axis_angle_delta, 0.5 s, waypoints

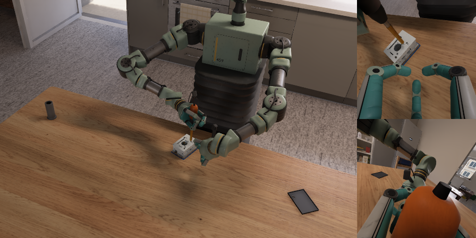R 493 1 212, 61 79 3, 78 -61 -14, 0, tips 0 0 136, -15 -16 79, 1 -1 85. L 506 25 84, -52 -43 -74, -71 70 10, 26, tips 0 21 133, 18 -10 132, -18 -10 132. Base. Camera 1637 313 1158, -74 -27 -61, -37 93 4

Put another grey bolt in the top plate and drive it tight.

right position: -0.7 0.6 -0.6; rotation: -0.71 0.70 0.00 0.5; gripper: 0.1; thumb: 0.0 0.0 0.0; index: 3.3 1.8 -6.0; middle: -1.4 1.5 -6.6
left position: 0.0 0.0 0.0; thumb: 0.0 0.0 0.0; index: 0.0 0.0 0.0; middle: 0.0 0.0 0.0
base: 0.0 0.0 0.0
